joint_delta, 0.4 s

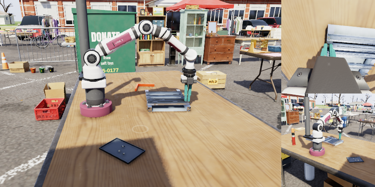R joints 3 56 71 -17 62 78, 505 -30 45, -1 0 -100, -99 15 1, 6. Camera 49 -1078 455, 17 93 -32, 98 -18 0

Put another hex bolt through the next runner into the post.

R500505499501495501494
